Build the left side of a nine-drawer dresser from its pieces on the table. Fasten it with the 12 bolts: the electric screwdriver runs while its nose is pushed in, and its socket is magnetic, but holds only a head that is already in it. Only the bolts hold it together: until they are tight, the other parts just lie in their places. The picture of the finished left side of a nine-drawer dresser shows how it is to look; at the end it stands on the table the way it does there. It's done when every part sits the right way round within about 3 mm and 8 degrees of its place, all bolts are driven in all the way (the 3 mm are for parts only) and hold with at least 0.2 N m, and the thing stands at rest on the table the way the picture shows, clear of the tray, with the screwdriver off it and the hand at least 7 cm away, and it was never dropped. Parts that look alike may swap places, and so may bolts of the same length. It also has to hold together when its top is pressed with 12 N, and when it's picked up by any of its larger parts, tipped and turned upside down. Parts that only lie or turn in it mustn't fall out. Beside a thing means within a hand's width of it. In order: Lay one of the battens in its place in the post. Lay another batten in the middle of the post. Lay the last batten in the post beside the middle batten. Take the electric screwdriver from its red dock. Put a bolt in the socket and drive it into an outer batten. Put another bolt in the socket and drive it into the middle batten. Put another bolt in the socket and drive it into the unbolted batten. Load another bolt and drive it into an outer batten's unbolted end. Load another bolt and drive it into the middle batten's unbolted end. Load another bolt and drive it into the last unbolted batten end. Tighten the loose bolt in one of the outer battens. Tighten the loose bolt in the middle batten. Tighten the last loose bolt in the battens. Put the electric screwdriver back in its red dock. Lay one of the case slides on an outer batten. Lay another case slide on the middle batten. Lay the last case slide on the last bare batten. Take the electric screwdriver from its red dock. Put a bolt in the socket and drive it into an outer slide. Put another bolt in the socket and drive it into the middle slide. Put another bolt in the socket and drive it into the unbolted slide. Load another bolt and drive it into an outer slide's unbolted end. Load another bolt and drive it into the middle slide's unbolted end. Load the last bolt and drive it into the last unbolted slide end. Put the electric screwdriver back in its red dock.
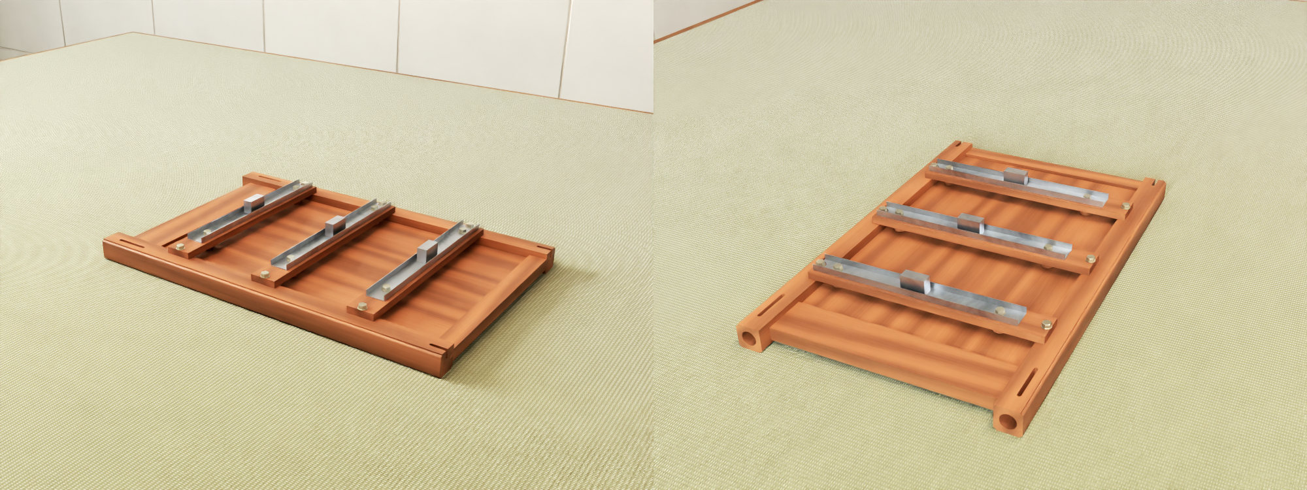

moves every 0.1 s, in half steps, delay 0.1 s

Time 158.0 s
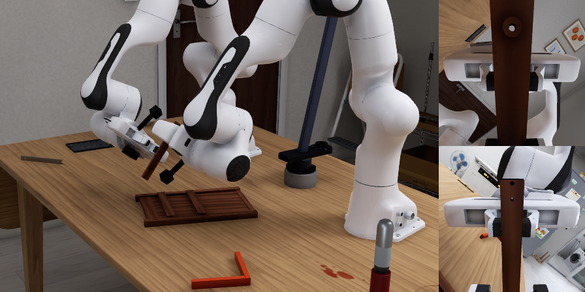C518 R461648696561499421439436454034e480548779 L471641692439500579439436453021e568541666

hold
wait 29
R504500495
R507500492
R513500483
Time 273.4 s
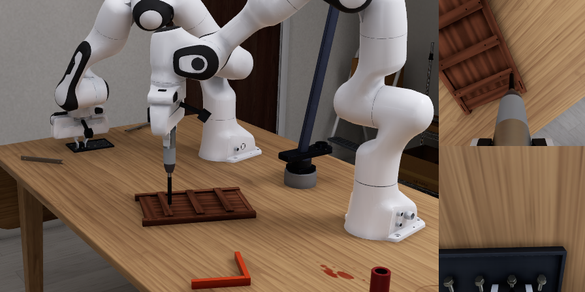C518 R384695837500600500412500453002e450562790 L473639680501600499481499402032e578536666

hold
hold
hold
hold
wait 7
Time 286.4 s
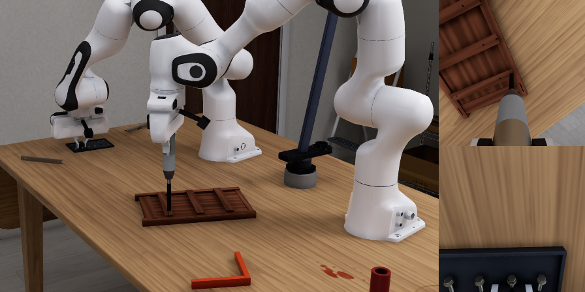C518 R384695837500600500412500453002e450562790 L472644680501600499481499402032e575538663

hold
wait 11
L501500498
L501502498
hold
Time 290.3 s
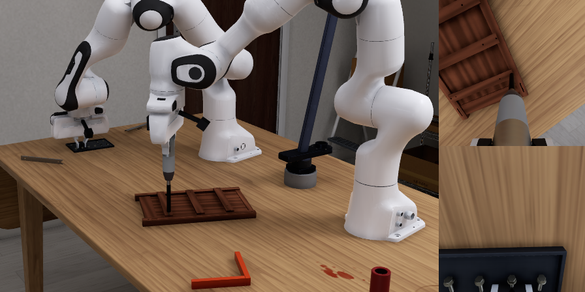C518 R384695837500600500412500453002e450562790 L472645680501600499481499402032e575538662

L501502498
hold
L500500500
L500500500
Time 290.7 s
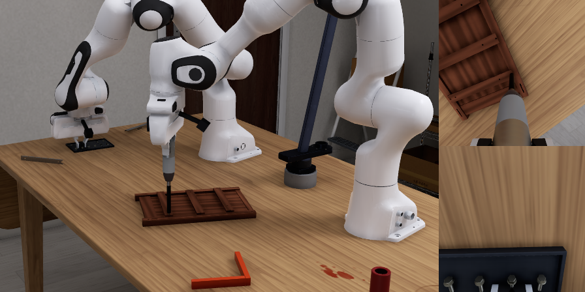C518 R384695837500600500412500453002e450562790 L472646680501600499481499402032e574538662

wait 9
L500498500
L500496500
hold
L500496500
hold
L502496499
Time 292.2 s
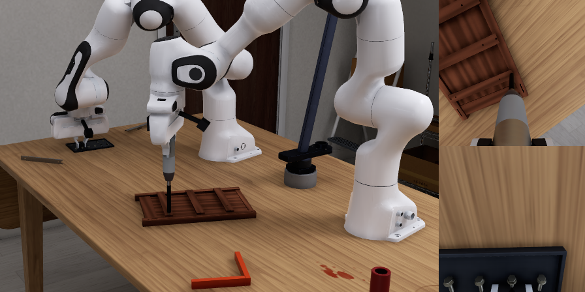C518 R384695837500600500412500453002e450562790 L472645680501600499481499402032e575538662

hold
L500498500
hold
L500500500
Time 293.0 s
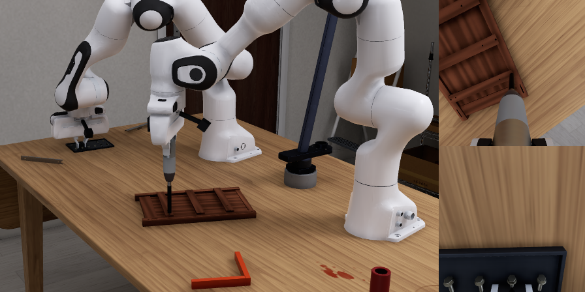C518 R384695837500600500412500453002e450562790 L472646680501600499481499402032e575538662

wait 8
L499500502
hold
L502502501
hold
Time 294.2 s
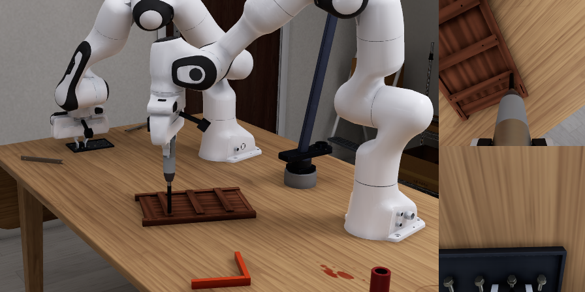C518 R384695837500600500412500453002e450562790 L472646680501600499481499402032e575538662

hold
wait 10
L500504500
L502506501
L502508501
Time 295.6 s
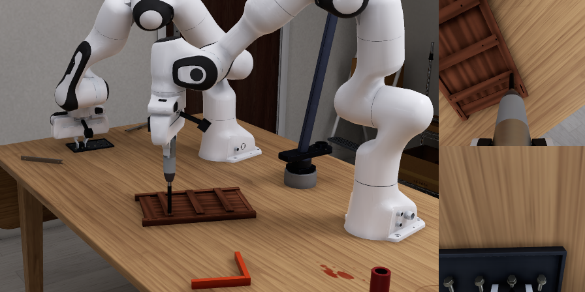C518 R384695837500600500412500453002e450562790 L472646680501600499481499402032e575538662

L502508501
hold
hold
L502506499
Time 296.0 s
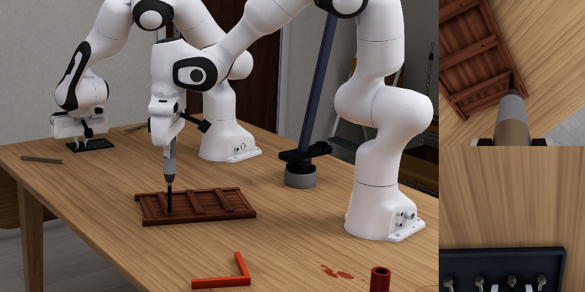C518 R384695837500600500412500453002e450562790 L473646680501600498481499402032e575538662

hold
L502508501
hold
hold
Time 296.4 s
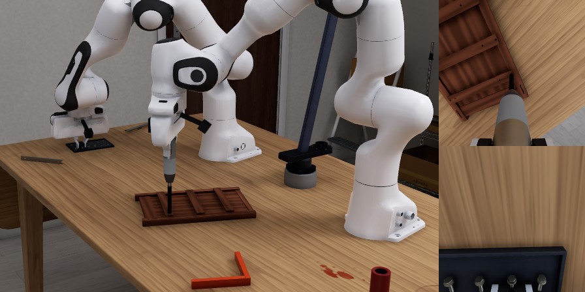C518 R384695837500600500412500453002e450562790 L473647680501600498481499402032e575538662

hold
hold
hold
hold
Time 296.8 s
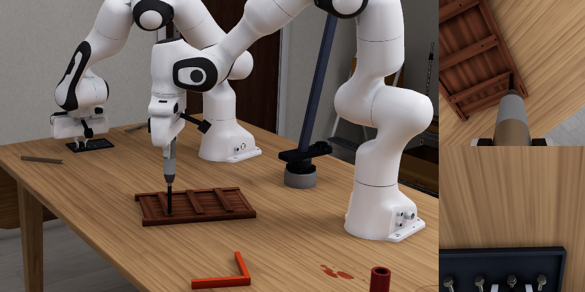C518 R384695837500600500412500453002e450562790 L473647680501600498481499402032e575538662

hold
hold
hold
hold
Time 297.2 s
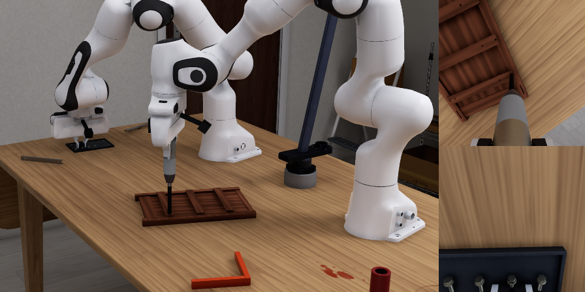C518 R384695837500600500412500453002e450562790 L473647680501600498481499402032e575538662

hold
R500500500 L502502499
R501494498 L502500499
R504484493501498498500
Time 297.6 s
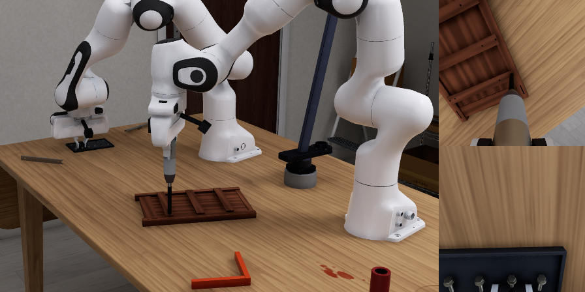C518 R384695836500600500412500453002e451561790 L473646680501600499481499402032e575538662

R507476483499498498500
R512468468497496495500
R521464452496494493500
R533462433495490490500
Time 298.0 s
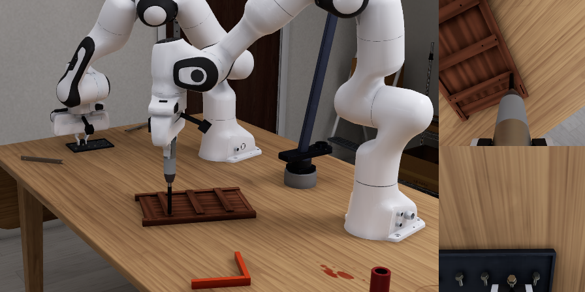C518 R387689832503600498413501451002e457556790 L473646680501600499481499402032e575538662

R542466421494490486500e555464489
R543468411492490485500
R545472407490488484500
R545474407490488484500
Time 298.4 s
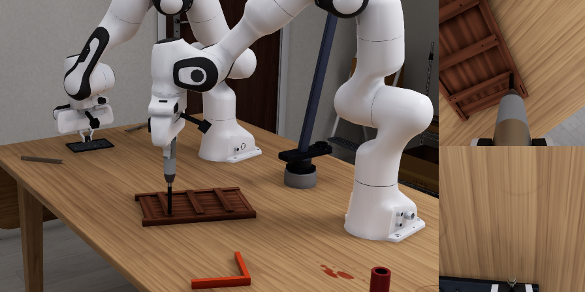C518 R395682814512599494417506445002e469548789 L473646680501600499481499402032e575538662

R544478409490488484500
R546484409490488484500
R546488409490488484500e527488502
R546492409489488486500
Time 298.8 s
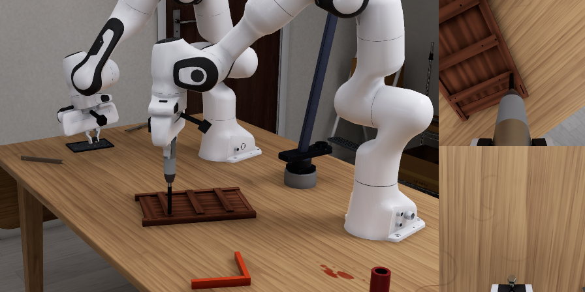C518 R405678795523597488423511437002e476543791 L473646680501600499481499402032e575538662

R544496409488488486500
R545498407488490486500
R546500403488490486500
R545498405488490486500
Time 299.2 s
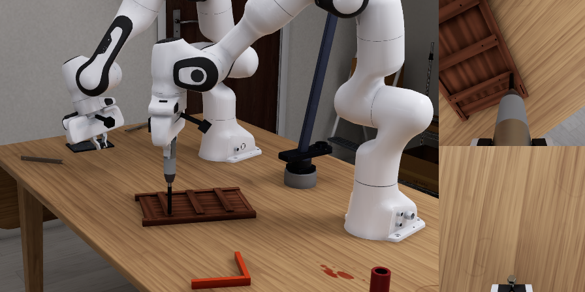C518 R415677775534593483430513430002e479543790 L473646680501600499481499402032e575538662

R544498409488490486500e509508478
R542498408487490488500
R544500409485490487500
R544500409485490487500
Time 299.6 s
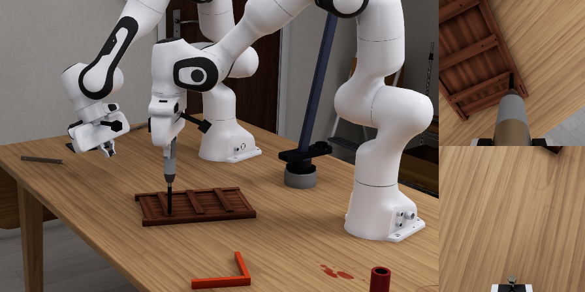C518 R425676755544587479437513423002e481544785 L473646680501600499481499402032e575538662

R543502411485490487500
R544504409485492487500
R545506407485492487500
R543508404485492487500e503526461
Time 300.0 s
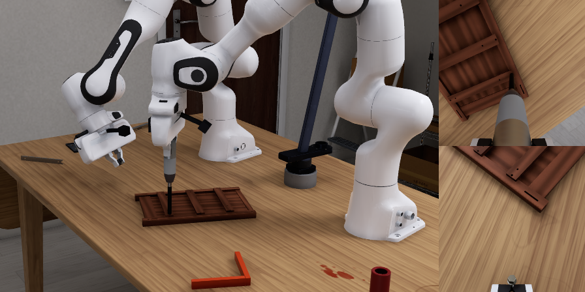C518 R434677736554580474444511418002e481548780 L473646680501600499481499402032e575538662

R543510404484492489500
R545512407484492489500
R544510409484492489500
R543510411485494487500
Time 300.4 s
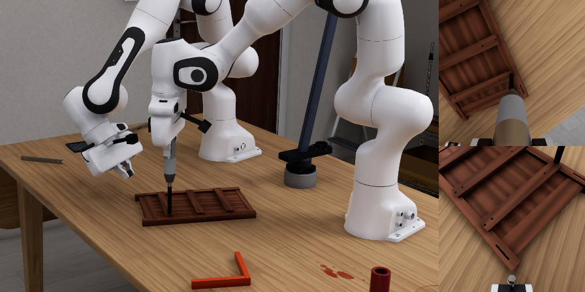C518 R444679716562572470451507413002e481554772 L473646680501600499481499402032e575538662

R543510413484494489500
R540516422486496492500
R537522434490496493500
R529526452492498493500e500532471
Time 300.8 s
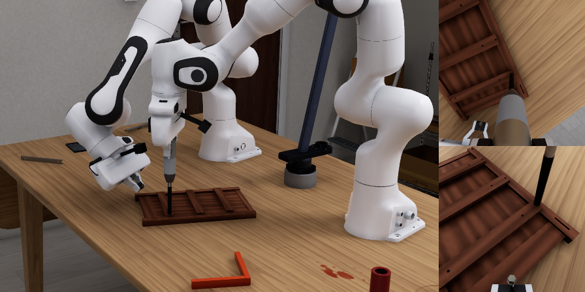C518 R453681698569564467455502411002e480561765 L473646680501600499481499402032e575538662

R522528467
R516526482
R513520491498500499500
R507512498
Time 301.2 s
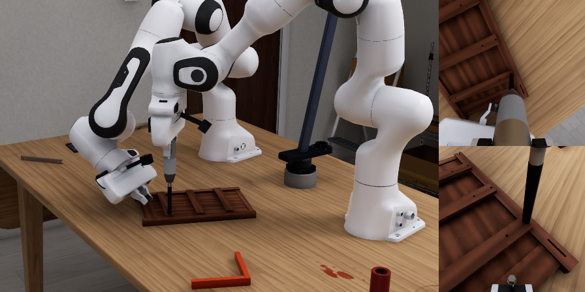C518 R458687692571561466456500410002e481565761 L473646680501600499481499402032e575538662

R502508499
hold
hold
hold
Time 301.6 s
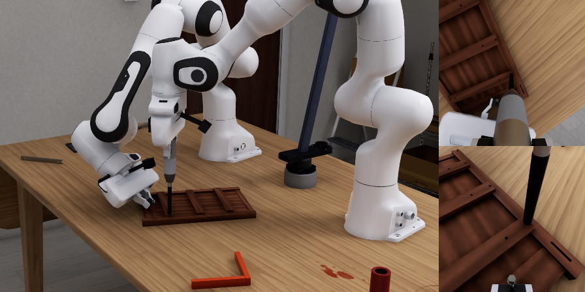C518 R459688691571561465456500410002e480566761 L473646680501600499481499402032e575538662

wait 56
R500502500
R500506500
R500508500 L500502500
R500508500
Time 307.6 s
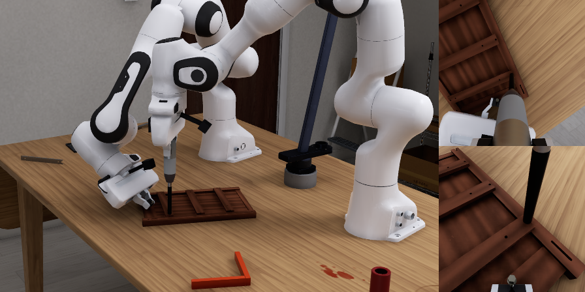C518 R459689691571561465456500410002e480566761 L473646680501600499481499402032e575538662

R500506500 L500502500
L500502500
R499504502
hold
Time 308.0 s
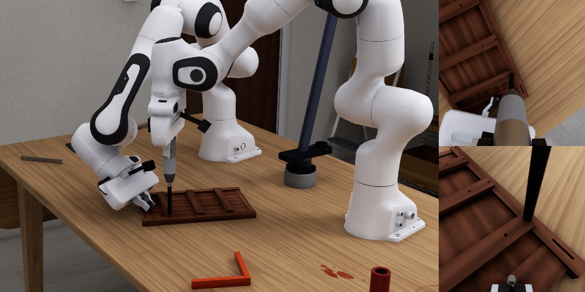C518 R459690691571561465456500410002e480567760 L473646680501600499481499402032e575538662

hold
R500502500
R501504498
L500500500
R502508501
hold
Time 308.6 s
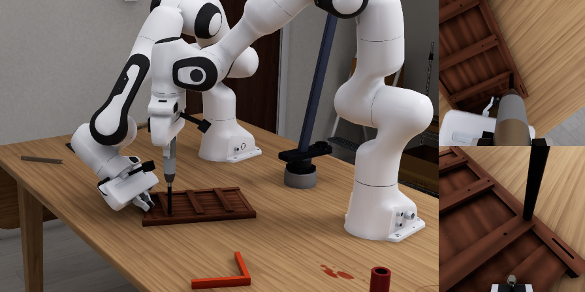C518 R459690691571561465456500410002e480567760 L473646680501600499481499402032e575538662

R501510502 L498496499
L500492500
L500488500
L500480500
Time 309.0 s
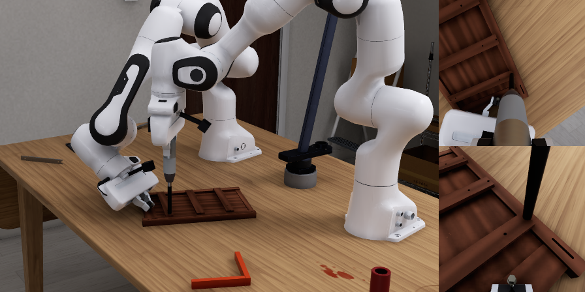C518 R459690691571561465456499410002e480567760 L473645680501600499481499402032e575538663

L500474500
R501508502 L500474500
R501506502 L498476499
R499498502 L496482499500498500500
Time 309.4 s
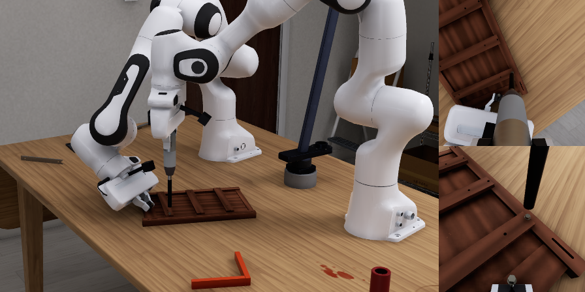C518 R459690691571561465456499410002e480567760 L473641680501600499481499402032e578536665

R498488501500502500500 L492486500500494500500
R492476500497508497500 L485484502500490500500
R486466498493512494500 L478480504500484500500
R478464496491516489500 L467474507500478500500
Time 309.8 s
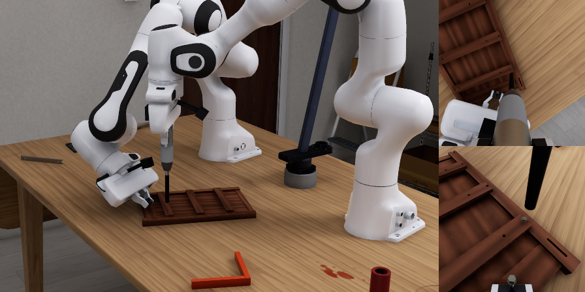C518 R457686691570559460452499412002e479564763 L469637681501600499488499401032e577537665

R475466494488518486500 L460470509502472501500
R470470495486522485500 L458464508502468501500
R468470497484526483500 L457464506500468500500
R467472499483526480500 L454464507500468500500
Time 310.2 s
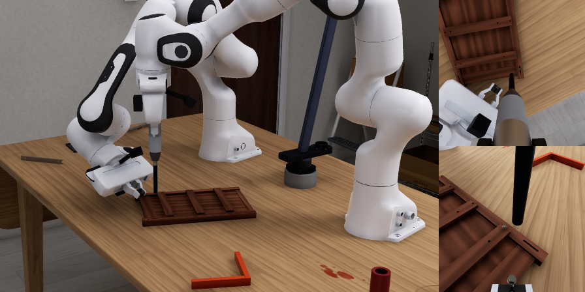C518 R451679690568547444438496422002e475562766 L461630682502600500511499401032e572539662

R467472499483526480500 L454462507502468501500
R468472495483524480500 L454460507502468501500
R469472493482524482500 L456460508500466500500e468520488
R473476492484520483500 L458464506500468500500
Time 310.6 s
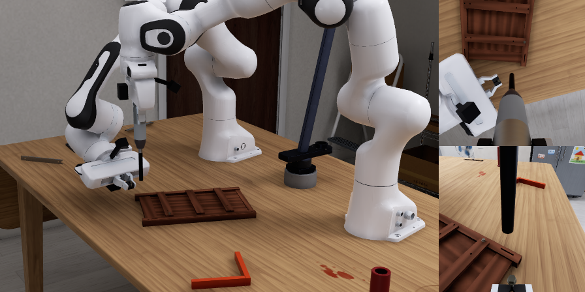C518 R444673689561529427424497435002e470562770 L451622684502600500536500407032e565543660

R481478488486518485500 L461468505502472501500
R490482484491514489500 L465478504502476501500
R496488484494508492500e502504494 L474486503500480500500
R503494484495504494500 L482494503500488500500
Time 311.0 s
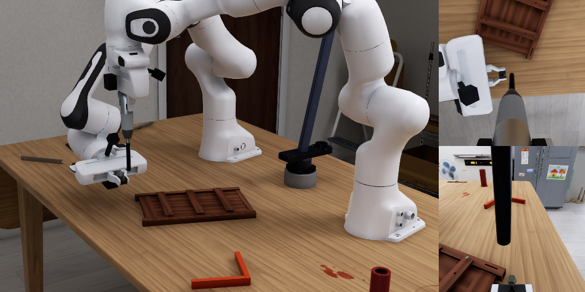C518 R441669686556519419418500443002e468562770 L444618684502600501553500415032e559547659

R506500487 L489498501499494502500
R504500493 L496502501
hold
R500500500 L500498500
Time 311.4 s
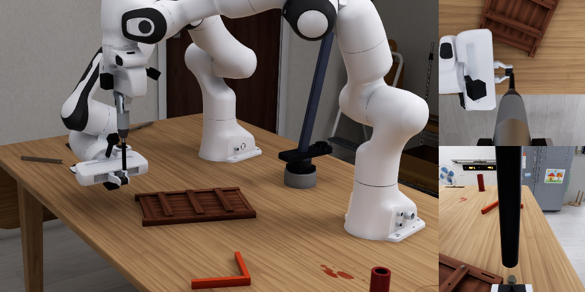C518 R442669684555517418417500444002e469563770 L442618685501600501556500417032e558548660

hold
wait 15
L500500500
L500502500
L498506499
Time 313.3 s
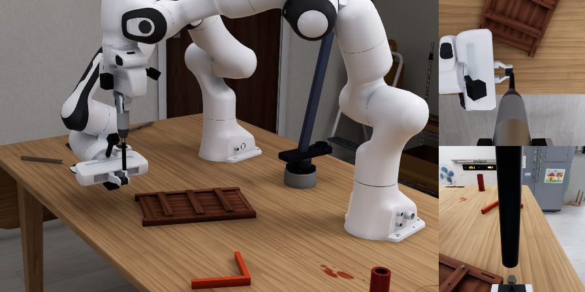C518 R442669685555517418417500444002e469563770 L442618685501600501555500417032e558548659

L498510499
L500512500
L500512500
L500510500
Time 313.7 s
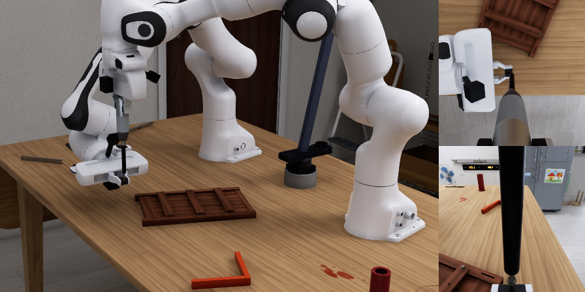C518 R442669685555517418417500444002e469563770 L442620685501600501555500417032e558548659

L500508500
L500504500
L500502500
L500500500500502500500
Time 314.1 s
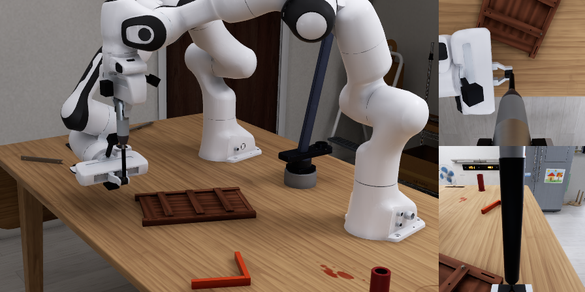C518 R442669685555517418417500444002e469563770 L442622685501600501555500417032e557549659

L500500500500516500500
L500500500500536500500
L500500500500562500500
L500500500500586500500
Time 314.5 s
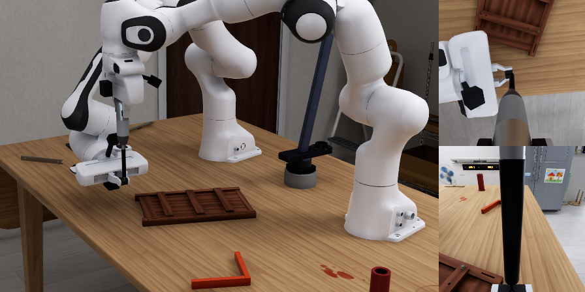C518 R442669685555517418417500444002e469563770 L442622685501600501538500408032e557549658

L500500500500598500500
L500500500500604500500e494512477
L500500500500606500500
L498500499500604500500
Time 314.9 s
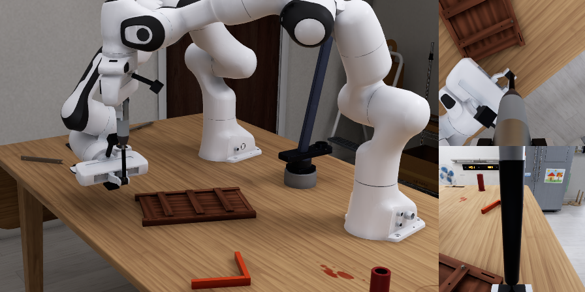C518 R442669684555517418417500444002e469563770 L442622685501600500464500407032e556551654

L498498499500588500500
L498498499500566500500
L500498500500536500500
hold
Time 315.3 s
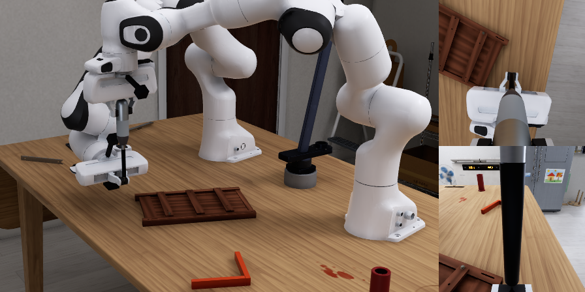C518 R442669684555517418417500444002e469563770 L442622684501600499418500443032e556552651

hold
hold
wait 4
R500500500500500500514
R500500500500500500513
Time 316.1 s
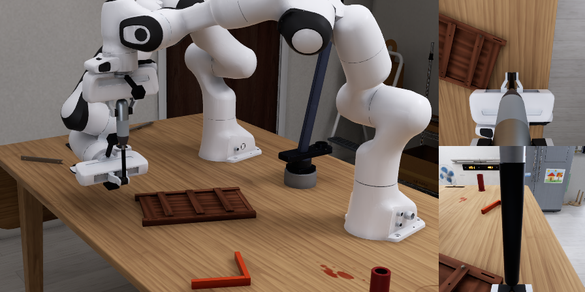C518 R442669685555517418417500444002e469563770 L442623685501600499417500444032e556552651

hold
hold
hold
L500494500
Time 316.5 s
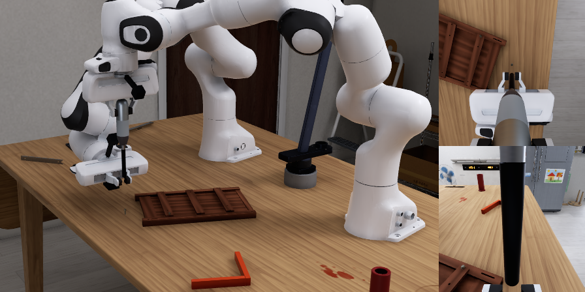C518 R442669685555517418417500444015e469563770 L442622685501600499417500444032e556552651

L500488500
L500478500
L501474498
L501478498
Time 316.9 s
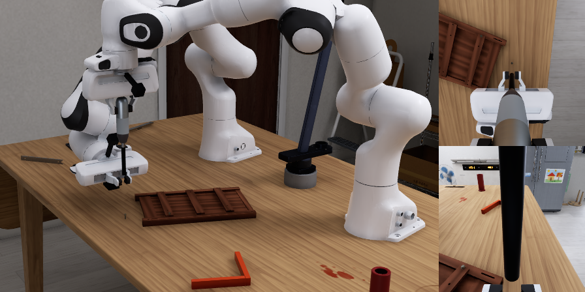C518 R442669685555517418417500444015e469563770 L442620685501600499417500444032e556552652

L500486500
L500492500
hold
hold
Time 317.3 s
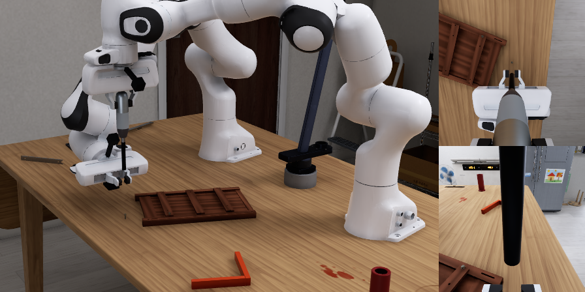C518 R442669685555517418417500444015e469563770 L442617684501600499417500444032e557551652

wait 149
R500500500502500501500 L502496499
R500502500503500503500 L509492492500496500500
R500504500508500507485 L520486483500492500500e521486492
R499508502514500510500 L529480471502486501500
